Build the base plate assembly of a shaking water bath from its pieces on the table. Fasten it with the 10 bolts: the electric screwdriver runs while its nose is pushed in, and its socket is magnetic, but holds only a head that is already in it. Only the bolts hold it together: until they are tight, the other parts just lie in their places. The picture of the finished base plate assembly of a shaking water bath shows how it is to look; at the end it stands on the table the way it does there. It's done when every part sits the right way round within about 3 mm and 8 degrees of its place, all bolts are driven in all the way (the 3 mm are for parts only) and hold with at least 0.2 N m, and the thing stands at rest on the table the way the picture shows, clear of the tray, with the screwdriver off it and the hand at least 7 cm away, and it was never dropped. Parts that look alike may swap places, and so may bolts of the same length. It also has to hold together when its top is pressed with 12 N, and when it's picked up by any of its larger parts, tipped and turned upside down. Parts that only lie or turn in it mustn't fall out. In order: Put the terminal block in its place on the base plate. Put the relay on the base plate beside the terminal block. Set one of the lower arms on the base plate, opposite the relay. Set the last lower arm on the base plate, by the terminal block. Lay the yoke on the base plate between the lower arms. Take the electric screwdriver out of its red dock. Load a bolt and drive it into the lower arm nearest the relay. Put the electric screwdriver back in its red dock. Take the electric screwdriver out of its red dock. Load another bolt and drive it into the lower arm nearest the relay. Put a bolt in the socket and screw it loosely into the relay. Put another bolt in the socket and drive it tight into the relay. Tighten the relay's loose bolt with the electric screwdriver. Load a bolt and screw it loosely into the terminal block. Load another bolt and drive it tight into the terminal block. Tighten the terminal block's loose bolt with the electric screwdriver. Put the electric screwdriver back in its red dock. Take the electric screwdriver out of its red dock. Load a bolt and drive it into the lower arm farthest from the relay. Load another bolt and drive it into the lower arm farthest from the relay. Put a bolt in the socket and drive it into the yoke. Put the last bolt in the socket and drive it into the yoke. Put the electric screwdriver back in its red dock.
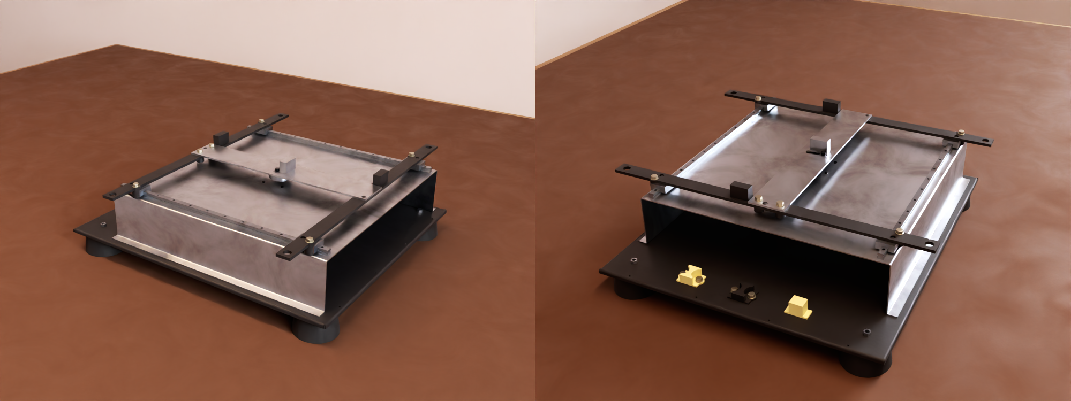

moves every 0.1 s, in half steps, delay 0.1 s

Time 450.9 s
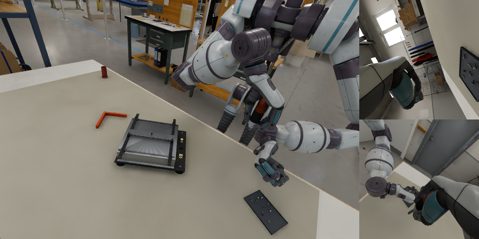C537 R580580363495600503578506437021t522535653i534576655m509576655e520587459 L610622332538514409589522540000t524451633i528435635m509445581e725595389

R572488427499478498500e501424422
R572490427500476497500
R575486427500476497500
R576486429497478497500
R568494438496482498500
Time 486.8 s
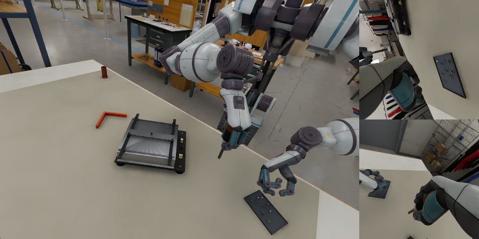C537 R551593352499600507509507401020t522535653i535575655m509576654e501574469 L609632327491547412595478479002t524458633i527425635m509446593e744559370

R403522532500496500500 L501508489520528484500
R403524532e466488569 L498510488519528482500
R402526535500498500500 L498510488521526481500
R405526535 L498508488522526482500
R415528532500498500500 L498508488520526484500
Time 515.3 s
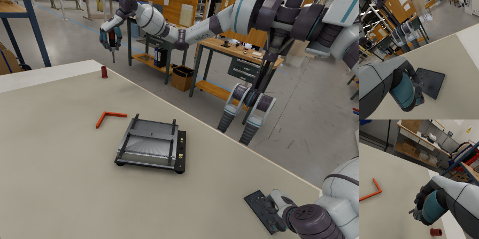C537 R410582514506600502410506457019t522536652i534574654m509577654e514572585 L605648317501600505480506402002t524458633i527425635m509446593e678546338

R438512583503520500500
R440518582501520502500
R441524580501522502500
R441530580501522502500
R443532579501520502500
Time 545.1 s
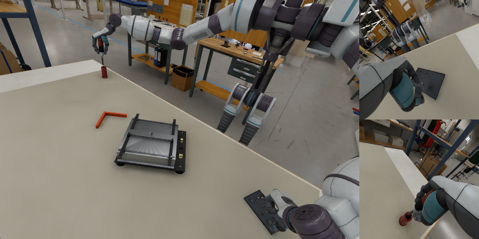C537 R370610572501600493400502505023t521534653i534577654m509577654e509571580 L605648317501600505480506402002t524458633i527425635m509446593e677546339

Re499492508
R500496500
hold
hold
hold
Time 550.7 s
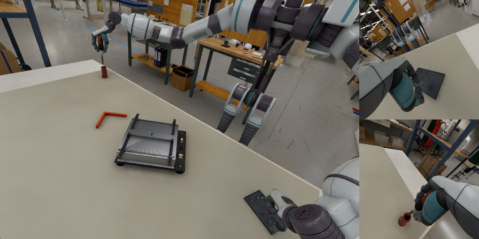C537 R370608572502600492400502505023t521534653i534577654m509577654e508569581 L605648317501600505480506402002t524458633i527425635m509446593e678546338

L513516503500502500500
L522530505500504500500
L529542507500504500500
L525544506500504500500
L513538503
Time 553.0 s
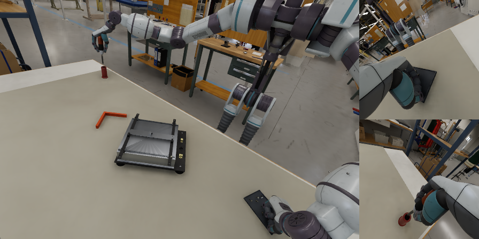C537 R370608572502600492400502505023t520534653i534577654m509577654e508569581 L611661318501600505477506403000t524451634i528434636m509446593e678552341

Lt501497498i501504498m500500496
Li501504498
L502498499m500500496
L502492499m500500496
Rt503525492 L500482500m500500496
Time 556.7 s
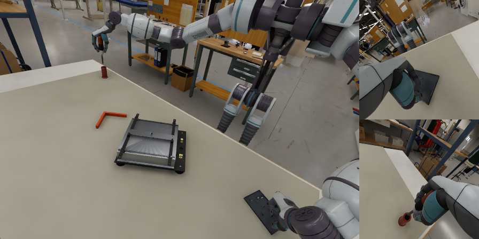C537 R370608572502600492400502505023t521534653i534577654m509577654e508569581 L610654318502600505477506403000t524451633i528435635m509445581e681548340

R516494487500496500500 L500494503495490507500
R528492475498490501500 L501490504489484512500
R541490459498486501500 L505486509486478514500
R556490445500482500500 L504486512484474518500e579476506
R567488433500476500500 L503484510482474519500
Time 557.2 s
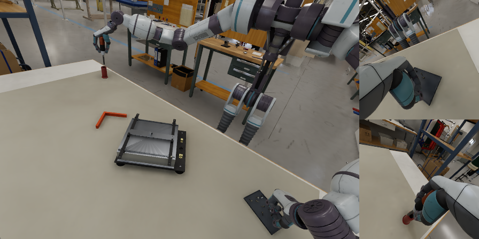C537 R375607566501600492400501498023t521534653i534577654m509577654e513573582 L610652319495600498488497401000t524451633i528435635m509445581e691546340

R574490425500474500500 L502482509484474518500
R576488426500474500500 L500484510484474518500
R575486427499474498500 L500484510483474521500
R575486427499474498500 L503486510483474521500
R575488427499474498500 L503486510484472518500
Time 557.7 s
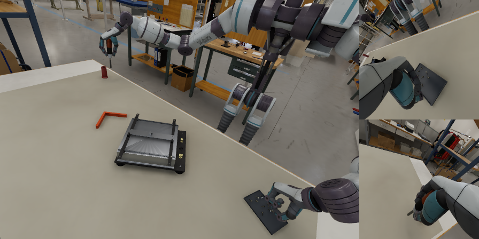C537 R395604547501600493403500476023t521534653i534577654m509577654e524581586 L609648321482596478514481403000t524451633i528435635m509445581e711540343

R575488427499474498500 L502486512484472518500
R575490424499474498500 L500486510482474519500
R575488424499474498500 L499486511482474519500
R575486424500474497500 L500486513482474519500
R572486427500474497500 L501488514484474518500e539482517
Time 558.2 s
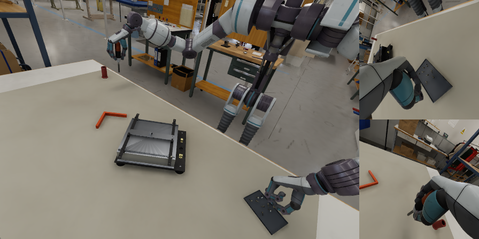C537 R415601527502600494412499453023t521534653i534577654m509577654e533587587 L609644322475587457542470414000t524451633i528435635m509445581e726536349

R574486425499474498500 L500486513484474518500
R575490424499474498500 L499484511482474519500t500497499
R575490424499474498500 L498488514482476519500
R574488425499474498500 L499488511484476518500
R573488428499474498500 L498488510483474517500
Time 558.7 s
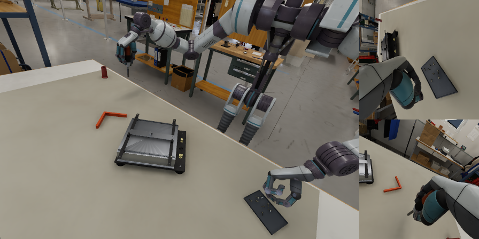C537 R435598506503600495425499433022t521534653i534577654m509577654e536588588 L609640325475574438567467433000t524450633i528435635m509445581e736535354

R573490428499474498500 L499488508481474518500
R572490427499474498500 L498486510481474518500
R571488425500474500500 L498486510481474518500
R572490424500474500500 L498488510481474518500
R575490424499474498500 L496488508479472519500
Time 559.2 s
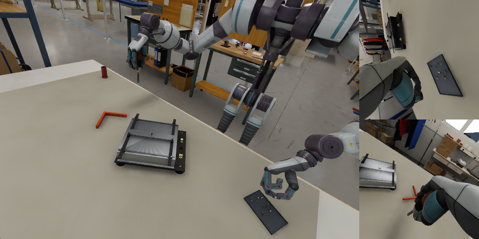C537 R455595486503600496443499418022t521534653i534577654m509577654e534588587 L608635327481560422585471457000t524450633i528435635m509445581e742545361

R575488424499474498500 L496486508479472519500e506568539
R572486424499474498500 L496488511481472518500
R572488427499474498500 L498490510480472516500
R571488425498474501500 L495486507480472516500
R571488422500474500500 L493488508481472518500
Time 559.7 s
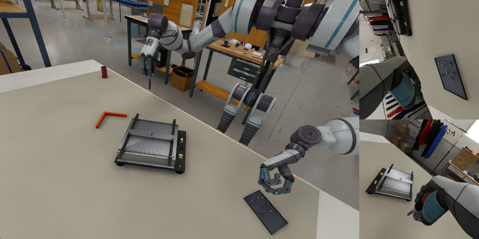C537 R475592466504600497465499406022t521534653i534577654m509577654e527587582 L608631329494544411597481484000t524450633i528435635m509445581e743560370

R574488423499474498500m500489496 L493488508481472518500
R575490424499474498500e463504450 L496490508480472516500
R572490424499476498500 L495488507480472516500
R571488425497476500500 L493490508480472516500
R572488427497474500500m499488495e466510429 L493490508480472516500
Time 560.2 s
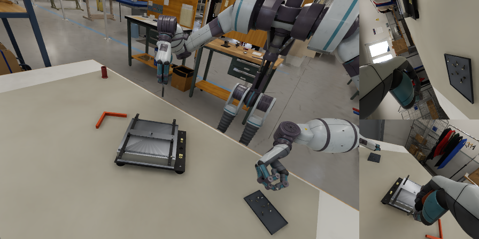C537 R495590445504600499489499401022t521534653i534577654m509577654e515586570 L607627330512530405599497511000t524450633i528435635m509445581e737578379

R575488427499474498500 L495488507480472516500t501497498
R575486427499474498500t503525492 L495486507483472517500
R573486428500474500500e480520408 L495488507484474515500
R576488426499474498500 L497492505484478513500
R578486425499474498500 L497494503489484509500
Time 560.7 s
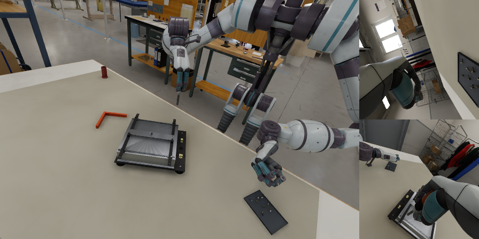C537 R515587425503600500513499401022t521534653i534577654m509577654e507589549 L606623332532518407592516535000t524450633i528435635m509445581e726594388

R576486426500474500500 L498498501
R574484425498474501500e499518390
R574484425497476500500
R574484425499476498500
R574484425500474500500
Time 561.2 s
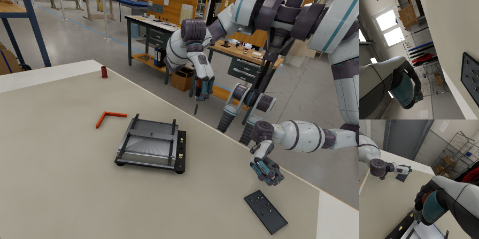C537 R535584405503600500537499407022t521534653i534577654m509577654e506593519 L606622332538515409589522540000t524450633i528435635m509445581e722598391

R574488425500474500500e519502393
R575488427498476501500
R578486427497476500500
R578488425499474498500
R575490424500474500500e534490398
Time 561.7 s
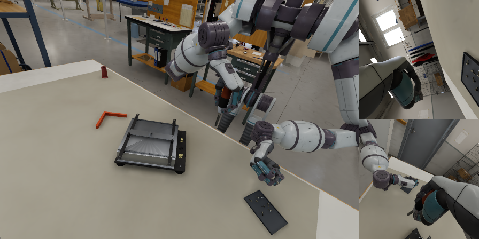C537 R556581384502600501558500418022t521534653i534577654m509577654e510593489 L606622332538515409589522540000t524450633i528435635m509445581e722598391

R572488424498476501500
R571488425498476501500
R572486427497474500500e525468410
R573486428499474498500e499440416
R572486427500476500500e490424418
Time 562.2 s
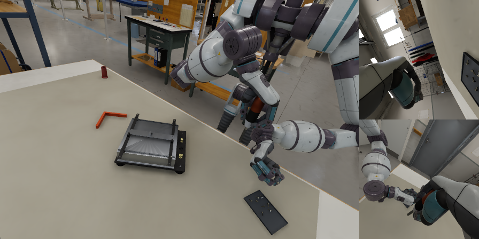C537 R576578363500600502576501435022t521534653i534577654m509577654e518587462 L606622332538515409589522540000t524450633i528435635m509445581e722598391

R571482425497476500500
R575486427499476498500
R579488429499476498500
R575486427497476500500
R561498436497478500500
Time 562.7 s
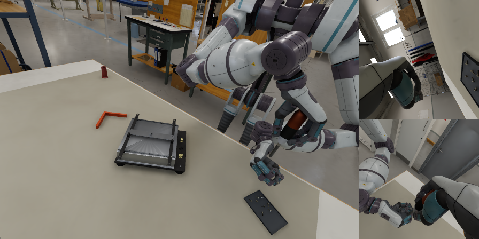C537 R594576345500600503588501453022t521534653i534577654m509577654e526572438 L606622332538515409589522540000t524450633i528435635m509445581e722598391

R539524459497486500500
R518542481497492500500e502490493
R503542495t502524493e479490506
R496526501
R495514504500502500500
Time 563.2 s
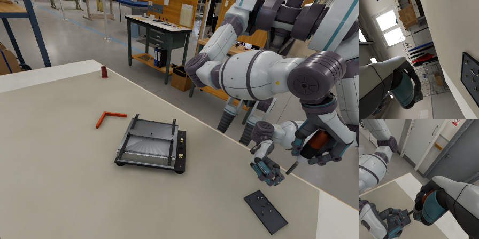C537 R606582332499600501594501467022t521534653i534577654m509577654e533566429 L606622332538515409589522540000t524450633i528435635m509445581e722598391

hold
hold
hold
hold
hold
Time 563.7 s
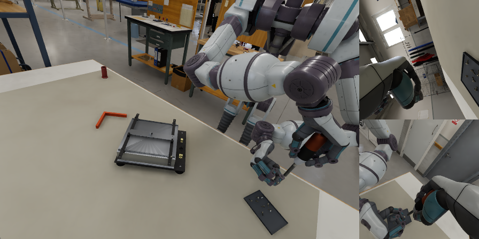C537 R606584333499600501594502466022t521534653i534577654m509577654e532567430 L606622332538515409589522540000t524450633i528435635m509445581e722598391

R500498500
hold
Li500502500
hold
hold
hold
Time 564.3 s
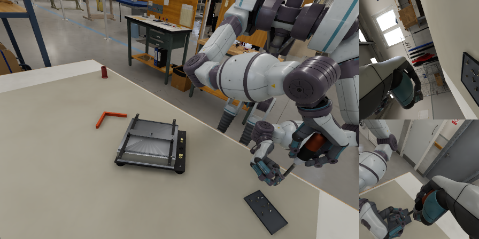C537 R606584333499600501594501466022t521534653i534577654m509577654e532567430 L606622332538515409589522540000t524450633i528435635m509445581e722598391

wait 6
R501502502
R500512503
R500520503
R500526503
R500526503
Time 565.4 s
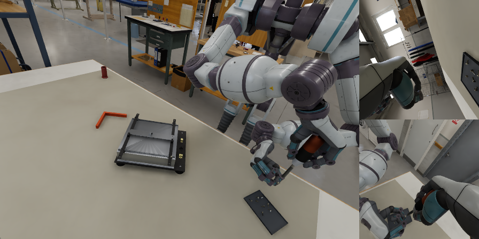C537 R606586333499600501594501466022t521534653i534577654m509577654e532568431 L606622332538515409589522540000t524450633i528435635m509445581e722598391

R498518501
R500508500
R500502500
R500502500
R500502500t501524492
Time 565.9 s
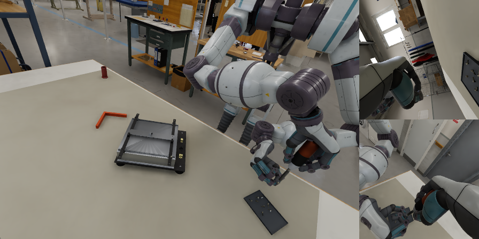C537 R606591333499600501594501466022t521534653i534577654m509577654e532570432 L606622332538515409589522540000t524450633i528435635m509445581e722598391

R501502502
R500502503
R498502501
R500502500
R500502500 L500498500
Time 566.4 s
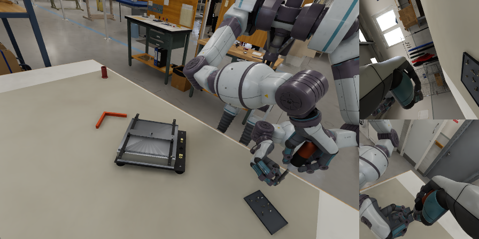C537 R606592333499600501594501466022t521534653i534577654m509577654e532571433 L606622332538515409589522540000t524450633i528435635m509445581e722598391

hold
hold
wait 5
R500500500
hold
hold
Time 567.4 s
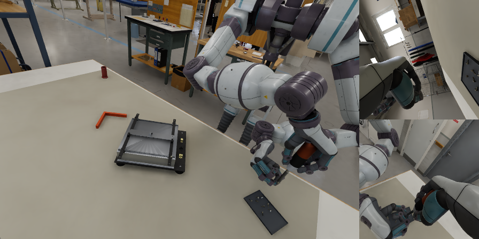C537 R606593333499600501594501466022t521534653i534577654m509577654e532571433 L606621332538515409589522540000t524450633i528435635m509445581e722598391

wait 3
R503498500
hold
R500500500
hold
hold
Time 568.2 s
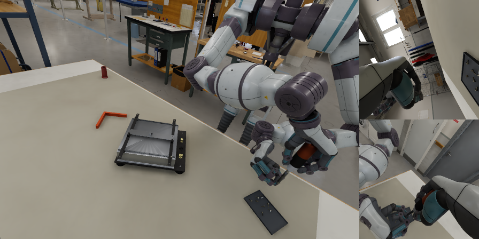C537 R606593333499600501594501466022t521534653i534577654m509577654e533571433 L606621332538515409589522540000t524450633i528435635m509445581e722598391

hold
hold
hold
R502498499
hold
hold
Rt502524493
R500498500
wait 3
R500500500
R500502500
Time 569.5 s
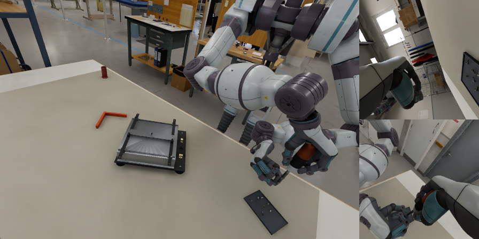C537 R606593333499600501594501466022t521534653i534577654m509577654e533571433 L606621332538515409589522540000t524450633i528435635m509445581e722598391

hold
hold
hold
hold
hold
hold
Li500501500
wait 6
R500500500
hold
R500500500
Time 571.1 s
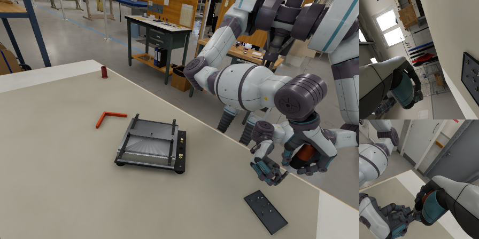C537 R606594333499600501594501466022t521534653i534577654m509577654e533571433 L606621332538515409589522540000t524450633i528435635m509445581e722598391

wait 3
Ri498488496
hold
R500498500499502498500
R500498500499510498500
R500500503500520500500
R501498502498524501500
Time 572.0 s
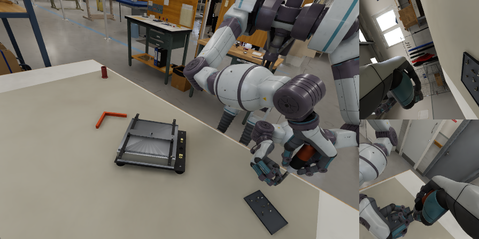C537 R606594333500600501593501463022t521534653i534576654m509577654e533572434 L606622332538515409589522540000t524450633i528435635m509445581e722598391

R500498500498524501500
R501498502500524500500
R501500502500524500500
R501500502500524500500
R498498501500524500500
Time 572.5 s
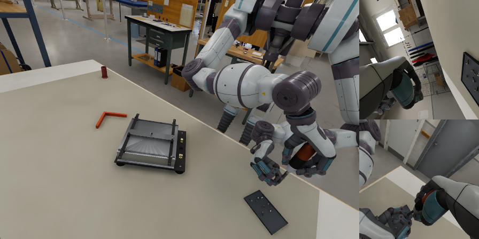C537 R606594333499600501582501443022t521534653i534576654m509577654e531575437 L606622332538515409589522540000t524450633i528435635m509445581e722598391

R498498501498524501500
R497498500498524501500
R500500500500524500500
R500500500500524500500
R502500499498524501500
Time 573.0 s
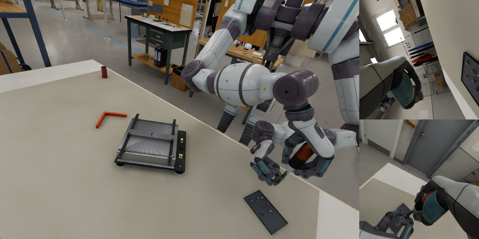C537 R606594333499600501568501427022t521534653i534576654m509577654e531578440 L606621332538515409589522540000t524450633i528435635m509445581e722598391

R502498499498524501500
R501498502500524500500
R500498503500524500500
R498498501500524500500
R500500500498524501500
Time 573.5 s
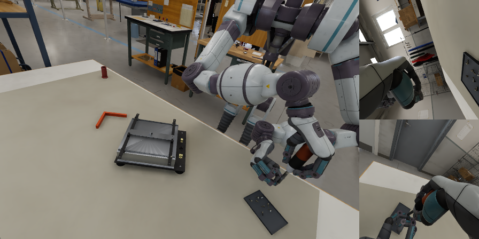C537 R606594333500600502547501412022t521534653i534576654m509577654e533581442 L606621332538515409589522540000t524450633i528435635m509445581e722598391

R500500500498524501500
R500498500500524500500
R500498500500524500500
R500500500500524500500
R501500502500524503500
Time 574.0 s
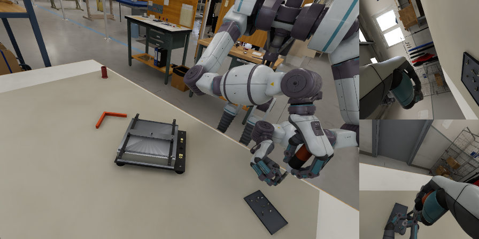C537 R606595333501600501526501403022t521534653i534576654m509577654e536584442 L606621332538515409589522540000t525450633i528435635m509445581e722598391

R501498502500524503500
R502498499500524500500
R500500500500524500500
R501500502501524502500t503525493
R501498502501524502500
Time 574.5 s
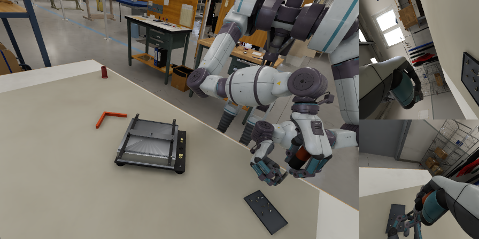C537 R606595333501600501503501400022t521534653i534576654m509577654e540587442 L606622332538515409589522540000t525450633i528435636m509445581e722598391

R500498500501524502500
R500498500498524501500
R500500500498524501500
R501500502501524502500
R501500502501524502500
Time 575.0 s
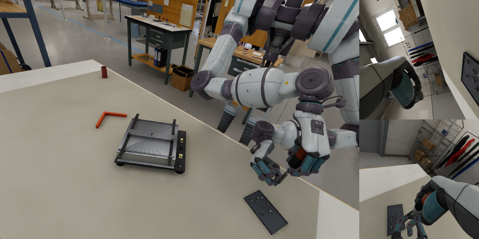C537 R606595333501600501479501402022t521534653i534576654m509577654e546589441 L606622332538515409589522540000t525450633i528435636m509445581e722598391

R500500500501524502500
R500500500501524502500
R500498500498522501500
hold
R501498502501504502500
